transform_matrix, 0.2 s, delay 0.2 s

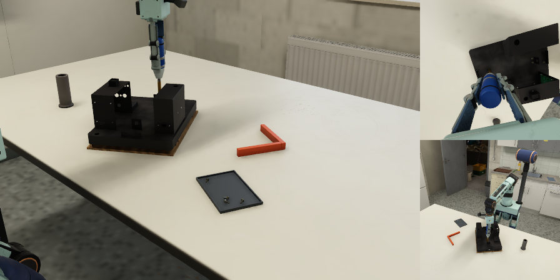R 615 27 180, 0 0 -100, -84 -55 0, 36. Base. Camera -203 -953 514, 66 62 -42, 69 -73 0
matrix: 0.546 -0.838 0.004 0.615 -0.838 -0.546 0.000 0.027 0.002 -0.003 -1.000 0.180; gripper: 0.036
base: 0.000 0.000 0.000

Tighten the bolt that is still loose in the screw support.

matrix: 0.544 -0.839 0.003 0.615 -0.839 -0.544 0.000 0.027 0.002 -0.003 -1.000 0.181; gripper: 0.001
